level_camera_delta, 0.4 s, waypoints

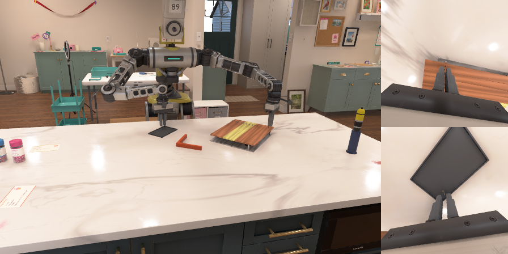R -151 530 1514, 0 100 0, -90 0 -43, 11. L 447 487 1424, 0 100 0, -55 0 -84, 5. Base. Camera 559, 1 34 94, 100 -2 0

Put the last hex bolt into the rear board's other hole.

R509508483500500500501 L498504498500500500495 B500500500
